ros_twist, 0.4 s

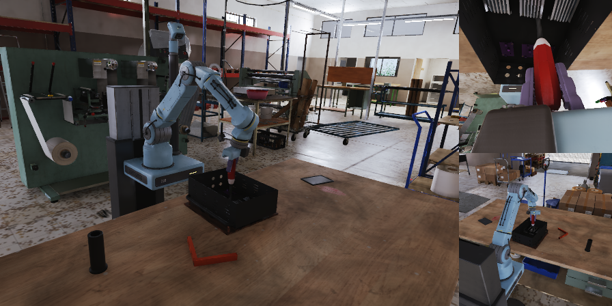R 589 10 191, -20 -5 -98, 25 -97 0, 27. Base. Camera 1338 -778 559, -67 69 -28, 70 71 4

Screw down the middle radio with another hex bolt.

twist: {linear: {x: 0.000, y: 0.000, z: -0.006}, angular: {x: 0.00, y: 0.00, z: 0.00}}
gripper: {position: 0.000}
cmd_vel: {linear: {x: 0.000, y: 0.000}, angular: {z: 0.000}}
